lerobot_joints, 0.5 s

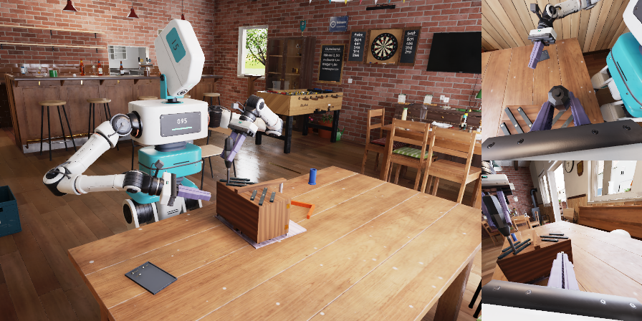R joints 19 57 -29 117 -75 36 -31, 474 -98 974, 41 87 -28, 83 -48 -28, 2. L joints 75 51 -50 123 -71 85 163, 357 85 1064, 0 -57 -82, -100 0 0, 34. Torso joints 347. Base. Camera 1385 -744 1457, -72 63 -30, 65 76 4
{"right_j1.pos": 19.3, "right_j2.pos": 57.0, "right_j3.pos": -28.8, "right_j4.pos": 117.3, "right_j5.pos": -74.5, "right_j6.pos": 36.2, "right_j7.pos": -30.7, "right_grip.pos": 1, "left_j1.pos": 75.0, "left_j2.pos": 51.5, "left_j3.pos": -50.2, "left_j4.pos": 123.3, "left_j5.pos": -71.2, "left_j6.pos": 85.1, "left_j7.pos": 163.0, "left_grip.pos": 27, "t1.pos": 347.2, "forward.pos": 0.0, "left.pos": 0.0, "turn_left.pos": 0.0}

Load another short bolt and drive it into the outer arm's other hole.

{"right_j1.pos": 13.3, "right_j2.pos": 51.0, "right_j3.pos": -25.0, "right_j4.pos": 119.7, "right_j5.pos": -73.1, "right_j6.pos": 32.6, "right_j7.pos": -50.6, "right_grip.pos": 0, "left_j1.pos": 74.5, "left_j2.pos": 51.7, "left_j3.pos": -50.4, "left_j4.pos": 123.6, "left_j5.pos": -71.7, "left_j6.pos": 84.7, "left_j7.pos": 162.7, "left_grip.pos": 19, "t1.pos": 347.0, "forward.pos": -0.1, "left.pos": 0.0, "turn_left.pos": 0.0}
